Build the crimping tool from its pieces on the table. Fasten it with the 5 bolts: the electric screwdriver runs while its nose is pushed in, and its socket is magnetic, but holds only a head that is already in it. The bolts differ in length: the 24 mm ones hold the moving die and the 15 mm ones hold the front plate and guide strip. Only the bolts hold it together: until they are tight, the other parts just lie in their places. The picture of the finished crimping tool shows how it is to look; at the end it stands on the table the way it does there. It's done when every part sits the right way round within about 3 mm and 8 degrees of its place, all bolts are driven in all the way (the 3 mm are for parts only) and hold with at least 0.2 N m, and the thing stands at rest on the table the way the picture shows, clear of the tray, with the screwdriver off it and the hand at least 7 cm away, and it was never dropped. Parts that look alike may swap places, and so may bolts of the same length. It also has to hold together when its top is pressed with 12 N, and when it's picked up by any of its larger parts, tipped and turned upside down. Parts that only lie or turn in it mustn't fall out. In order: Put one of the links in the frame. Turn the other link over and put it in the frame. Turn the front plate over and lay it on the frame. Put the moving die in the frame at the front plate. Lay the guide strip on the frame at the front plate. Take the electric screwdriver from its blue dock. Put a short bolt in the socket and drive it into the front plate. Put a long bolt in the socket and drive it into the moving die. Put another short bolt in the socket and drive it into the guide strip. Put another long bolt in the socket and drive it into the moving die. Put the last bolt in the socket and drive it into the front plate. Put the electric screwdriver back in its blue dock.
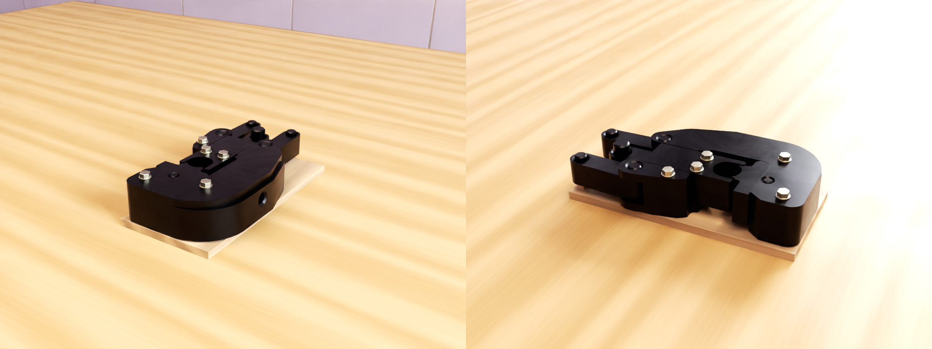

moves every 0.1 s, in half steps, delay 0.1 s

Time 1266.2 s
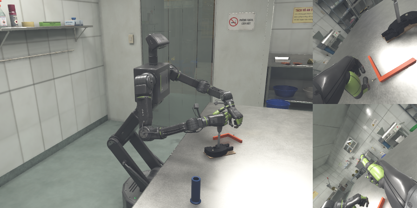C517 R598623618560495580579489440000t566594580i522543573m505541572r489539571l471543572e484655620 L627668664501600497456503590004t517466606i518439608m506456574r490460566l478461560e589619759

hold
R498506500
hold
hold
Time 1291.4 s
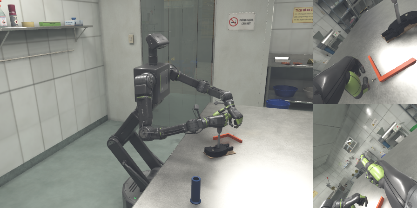C517 R598625618560495580579489440000t567594580i522542572m505540572r489538571l472542572e484656620 L627668664501600497456503590004t517466606i518439608m506456574r490460566l478461560e589619758

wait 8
Ri500500496
R498502500502500500500m500501495l500500499
R498496500502500502500r500501496
R498490498i500500497m500501496
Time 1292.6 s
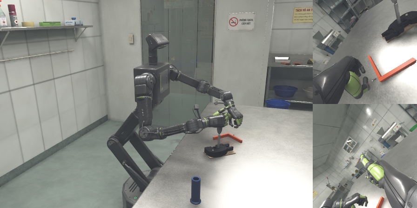C517 R598624618560496580579490439000t567594580i522542573m505540572r489538571l472543572e484655619 L628668664501600497456503590004t517466606i518439608m506456574r490460566l478461560e589619758

R498484498
R496476501500500500500
R497464503
R497464503
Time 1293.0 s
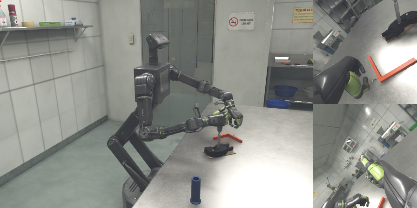C517 R599622617560495580579491439000t566594580i522541573m505540572r489538571l472543572e484655618 L628668664501600497456503590004t517466606i518439608m506456574r490460566l478461560e589619759

R497466503
R497480503
R498492502
hold
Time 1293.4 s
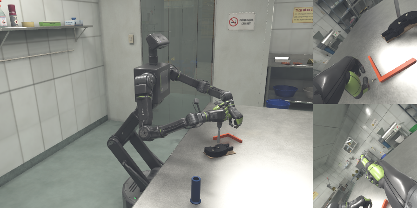C517 R598616617560495580579490439000t566594580i522541573m505540572r489538571l472543572e484653615 L628668664501600497456503590004t517466606i518439608m506456574r490460566l478461560e589619759

R498496502
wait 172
R499494504
R505486513500500502500
R514474526503498503500
